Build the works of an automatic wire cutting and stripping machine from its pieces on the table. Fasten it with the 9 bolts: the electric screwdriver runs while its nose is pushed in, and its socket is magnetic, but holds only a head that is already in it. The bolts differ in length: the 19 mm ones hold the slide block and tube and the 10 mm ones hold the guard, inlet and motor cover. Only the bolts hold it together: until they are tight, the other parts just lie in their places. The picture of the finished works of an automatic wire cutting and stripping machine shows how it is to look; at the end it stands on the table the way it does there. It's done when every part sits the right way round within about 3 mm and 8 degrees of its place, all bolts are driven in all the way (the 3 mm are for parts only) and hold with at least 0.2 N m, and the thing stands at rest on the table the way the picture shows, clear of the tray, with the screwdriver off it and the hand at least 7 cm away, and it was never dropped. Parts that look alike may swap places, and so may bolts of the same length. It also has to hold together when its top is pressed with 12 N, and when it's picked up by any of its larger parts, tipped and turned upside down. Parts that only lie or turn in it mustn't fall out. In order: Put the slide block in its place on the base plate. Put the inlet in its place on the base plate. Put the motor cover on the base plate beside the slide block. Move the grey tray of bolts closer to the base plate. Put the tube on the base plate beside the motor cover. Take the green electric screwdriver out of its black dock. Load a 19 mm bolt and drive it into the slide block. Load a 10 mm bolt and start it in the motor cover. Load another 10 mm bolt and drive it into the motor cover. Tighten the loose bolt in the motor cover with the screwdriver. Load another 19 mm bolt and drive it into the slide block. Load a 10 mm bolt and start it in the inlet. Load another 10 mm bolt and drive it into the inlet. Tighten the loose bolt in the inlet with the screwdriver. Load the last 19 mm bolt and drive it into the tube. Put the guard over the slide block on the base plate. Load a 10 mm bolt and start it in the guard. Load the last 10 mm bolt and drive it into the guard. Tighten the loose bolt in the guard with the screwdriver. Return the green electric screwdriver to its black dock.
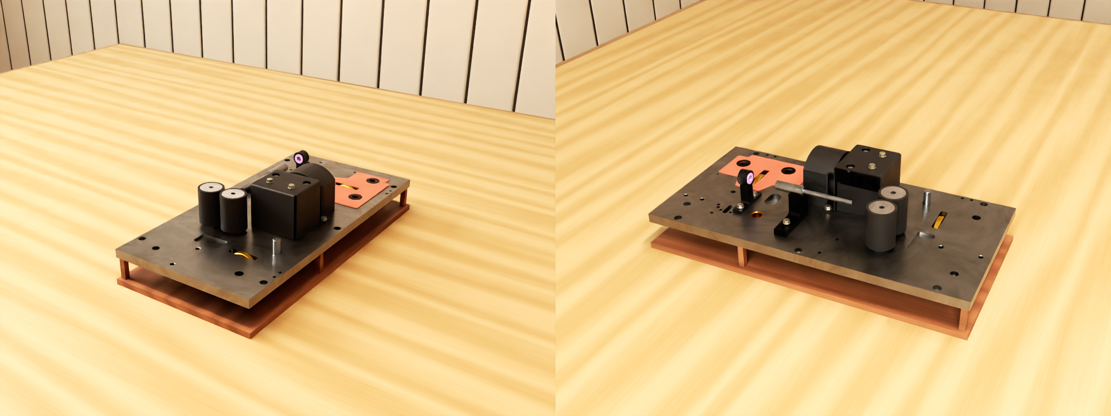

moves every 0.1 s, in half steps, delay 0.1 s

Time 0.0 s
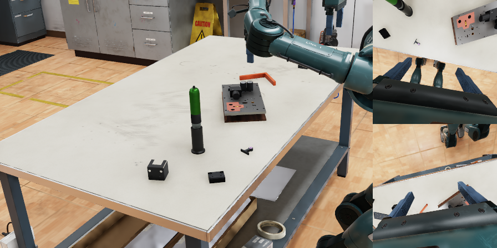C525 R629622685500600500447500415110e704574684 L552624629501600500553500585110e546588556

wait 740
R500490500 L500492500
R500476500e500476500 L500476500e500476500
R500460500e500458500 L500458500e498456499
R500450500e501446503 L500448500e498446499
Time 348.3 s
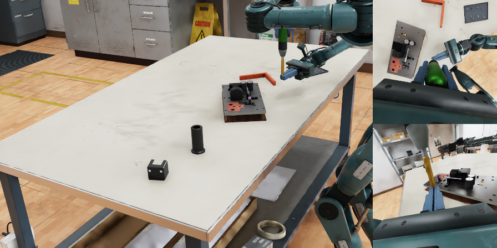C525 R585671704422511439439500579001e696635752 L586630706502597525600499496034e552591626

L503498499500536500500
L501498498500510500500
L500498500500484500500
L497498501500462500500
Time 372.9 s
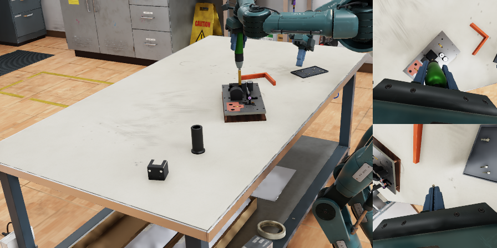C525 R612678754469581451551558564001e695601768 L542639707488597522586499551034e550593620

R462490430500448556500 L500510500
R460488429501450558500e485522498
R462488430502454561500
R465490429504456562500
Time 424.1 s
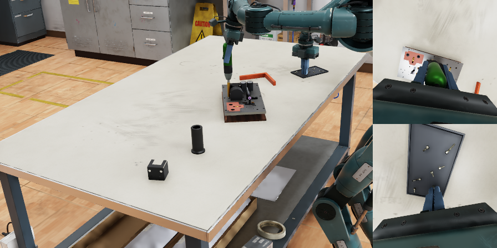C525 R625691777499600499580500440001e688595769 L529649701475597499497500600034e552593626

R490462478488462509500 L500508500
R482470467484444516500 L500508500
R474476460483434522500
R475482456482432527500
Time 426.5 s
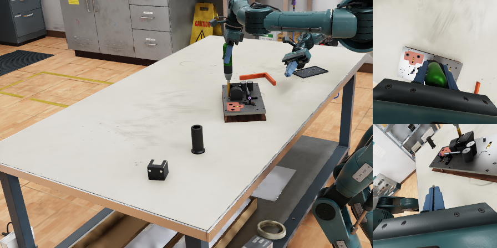C525 R591673713450534421426530560001e687625762 L529649700475597500497499600034e552593626

R474492453508486551500
R478496462506492533500 L500502500
R488500477503496515500
hold
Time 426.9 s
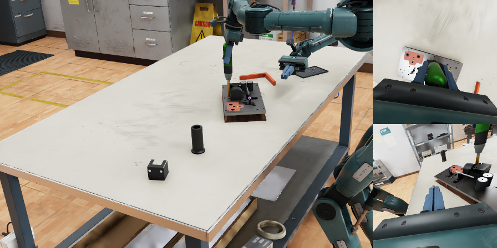C525 R586671703448522417415501553001e684632758 L529649700475597500497499600034e552593626

R500500500
hold
hold
hold
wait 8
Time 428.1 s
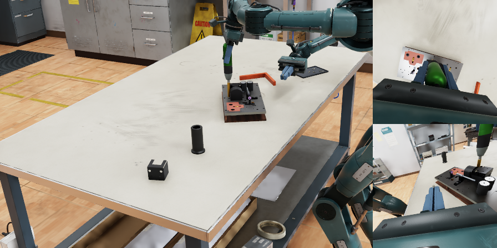C525 R586671703448521417415500553001e684632758 L529649700475597500497499600034e552593626

hold
hold
hold
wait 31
L500496500
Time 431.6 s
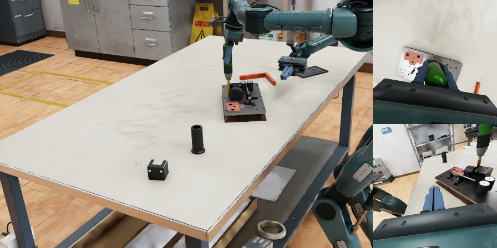C525 R586671703448521417415500553001e684632758 L529649700475597500497499600034e552593626

L500486500
L498470499
L493450500
L490438501
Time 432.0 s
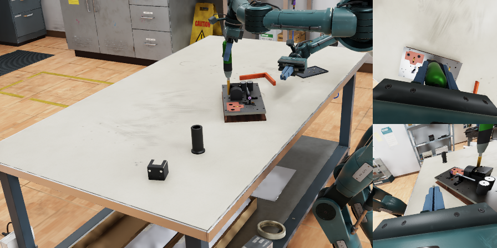C525 R586671703448521417415500553001e684632758 L528644700475597500497500600034e552590626

L494424503500502500500
L508420502498512499500
L530434503498532496500
L552454506497550494500
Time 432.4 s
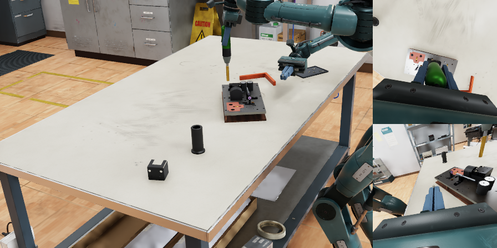C525 R586671703448521417415500553001e684632758 L530628701477597502509500600034e553583626

L564468509497558494500
L572476511498558492500
L576482511499558495500
L579484511500558496500
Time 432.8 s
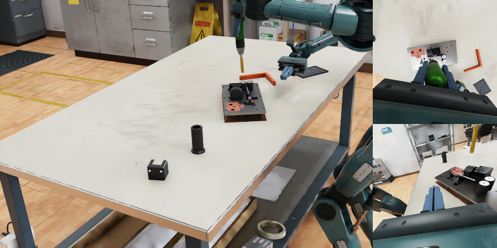C525 R586671703448521417415500553001e684632758 L546623703484598509551501586034e552581624

L583486508500560496500
L584490506502560497500
L581494507503558499500
L578498508503558499500
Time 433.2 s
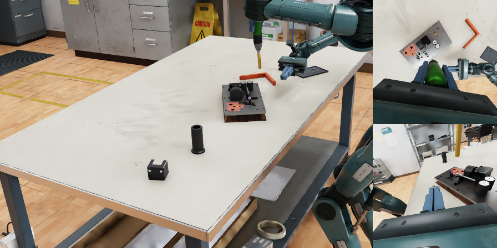C525 R586671703448521417415500553001e684632758 L564621705491598516583499555034e552581624

L577500510504558500500
L575504510506558501500
L569508507506556501500
L559512506506548501500
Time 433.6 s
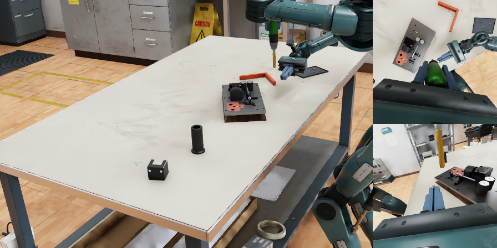C525 R586671703448521417415500553001e684632758 L580622707498597522599498514034e553583626

L542518503503534502500
L525516501503520502500
L512508500502510501500
hold
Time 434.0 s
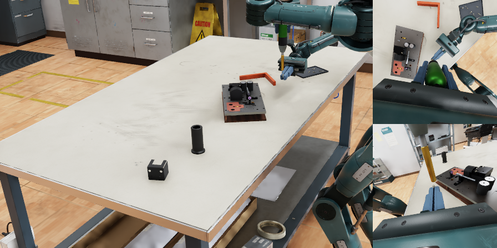C525 R586671703448521417415500553001e684632758 L586626707501597525600500496034e553586627

hold
hold
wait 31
L500504496
L501514489
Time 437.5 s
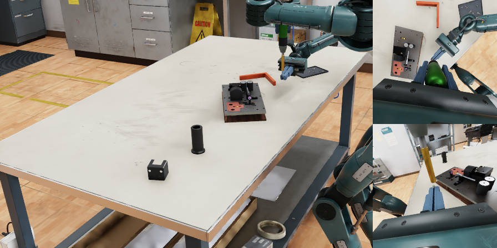C525 R586671703448521417415500553001e684632758 L586627707502597525600499496034e553586627

L501518489
R500498500 L499512495
L498506499
L499502502
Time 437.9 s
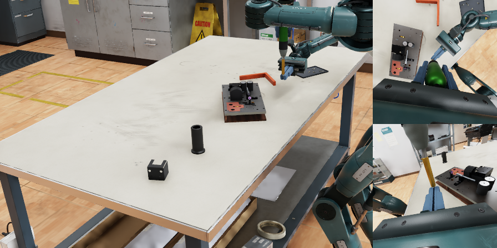C525 R586671703448522417415500553001e684632758 L586629706502597525600499496034e552588626

L499500502
L498498499
L498498496
L499498495
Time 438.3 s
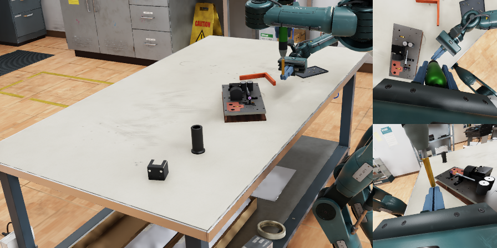C525 R586671703448522417415500553001e684632758 L586629706502597525600499496034e552588625

L502500497
L504500498
L504500500
L504500500
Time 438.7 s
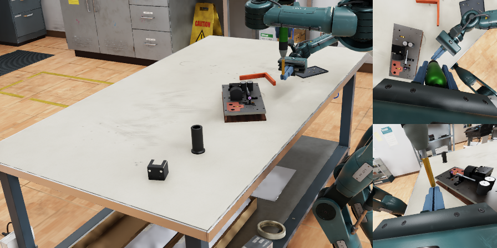C525 R586671703449522417415500553001e684632758 L586629706501597525600500496034e552588625

L503500502
hold
L499498502499486497500
L496500500499466497500
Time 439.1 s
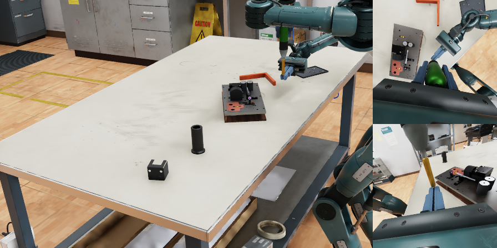C525 R586671703448522417415500553001e684632758 L586629706499597525600500504034e552587626

L495500497501454498500
L495500497501448498500
L497498498500446500500
L498500499500446500500
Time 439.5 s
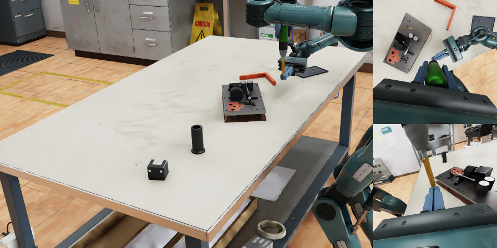C525 R586671703448521417415500553001e684632758 L585630706490597523591500542034e553585628

L498498499500444500500
L497498498501444498500
L497498498501444498500
L497498498501446498500
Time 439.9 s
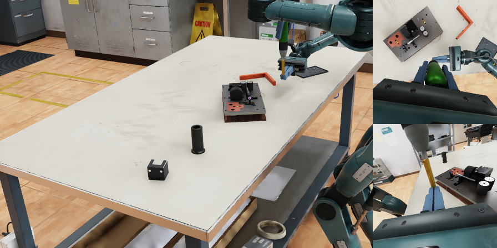C525 R586671703448521417415500553001e684632758 L584630705482597517570500572034e555583631

L498498496500446500500
L499498495500444500500
L498498496500452500500
L499498497500466500500
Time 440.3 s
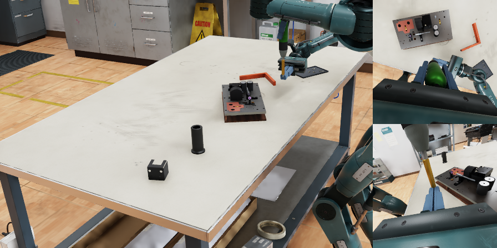C525 R586671703448521417415500553001e684632758 L584630704477597508534500594034e558582635

L500498500500494500500
L503498502500526500500
L502498504500544500500
L502498504501552498500
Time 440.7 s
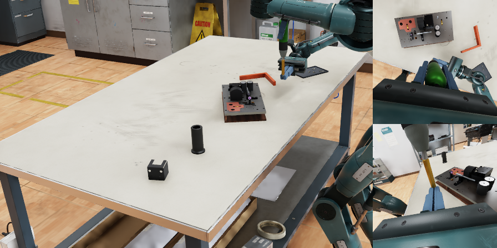C525 R586671703448521417415500553001e684632758 L584630705479597513551500586034e557582634

L502498504501556498500
L503498502501556498500
L503498502501552498500
L503498502500548500500
